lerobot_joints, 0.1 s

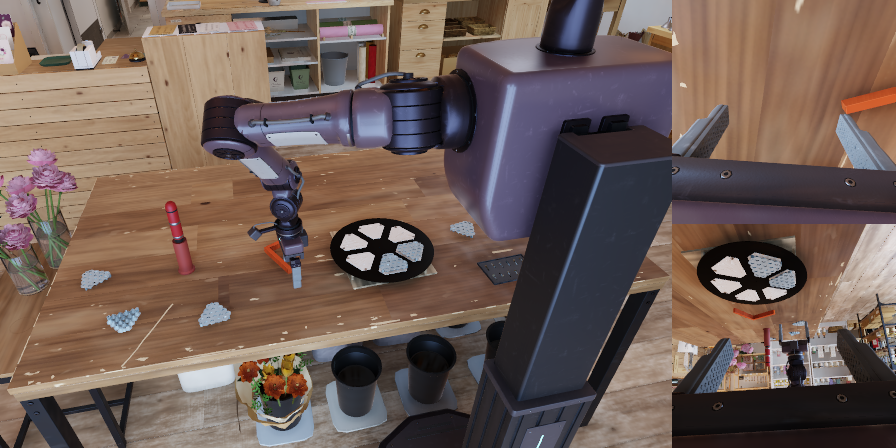R joints 29 74 -45 111 -56 25 31, 398 -180 1044, 0 77 -64, -100 0 0, 100. L joints 74 67 -120 93 -45 -8 29, 377 399 843, 0 0 -100, 99 10 0, 104. Torso joints 872. Base. Camera -560 469 1644, 80 -16 -58, -21 -98 -1
{"right_j1.pos": 28.8, "right_j2.pos": 73.6, "right_j3.pos": -45.0, "right_j4.pos": 111.0, "right_j5.pos": -56.0, "right_j6.pos": 25.1, "right_j7.pos": 31.1, "right_grip.pos": 91, "left_j1.pos": 74.5, "left_j2.pos": 67.5, "left_j3.pos": -120.3, "left_j4.pos": 92.5, "left_j5.pos": -45.3, "left_j6.pos": -7.8, "left_j7.pos": 29.3, "left_grip.pos": 94, "t1.pos": 872.3, "forward.pos": 0.0, "left.pos": 0.0, "turn_left.pos": 0.0}

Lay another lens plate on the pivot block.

{"right_j1.pos": 28.9, "right_j2.pos": 73.5, "right_j3.pos": -45.0, "right_j4.pos": 110.9, "right_j5.pos": -56.1, "right_j6.pos": 25.1, "right_j7.pos": 31.1, "right_grip.pos": 91, "left_j1.pos": 74.5, "left_j2.pos": 67.4, "left_j3.pos": -120.3, "left_j4.pos": 92.5, "left_j5.pos": -45.3, "left_j6.pos": -7.8, "left_j7.pos": 29.4, "left_grip.pos": 94, "t1.pos": 872.3, "forward.pos": -10.9, "left.pos": 55.2, "turn_left.pos": 0.1}
